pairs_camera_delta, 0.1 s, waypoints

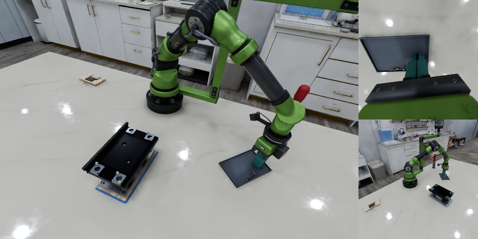R 269 143 591, -6 74 67, 83 -34 45, 6. Camera 500, 6 -74 -67

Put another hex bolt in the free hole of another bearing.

position x=+1 y=-14 z=-13 rotation rx=+0.1 ry=+0.4 rz=+0.2 grip=-6
